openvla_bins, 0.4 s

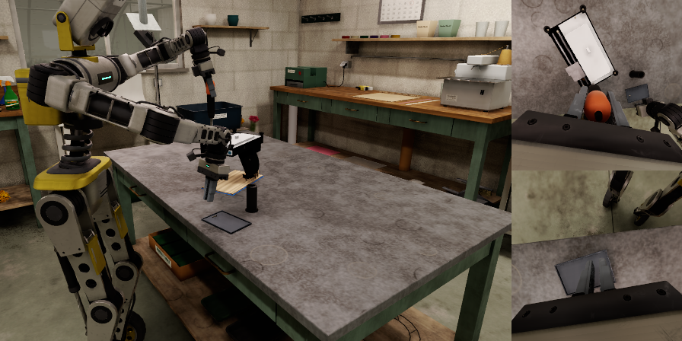R -158 89 1251, -18 97 17, -67 -25 70, 10. L -168 -295 1431, 24 89 39, 33 30 -89, 34. Base. Camera 1336, 0 -95 -32

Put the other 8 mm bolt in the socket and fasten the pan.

130 127 130 145 46 89 24 128 128 128 128 128 128 56 128 128 128
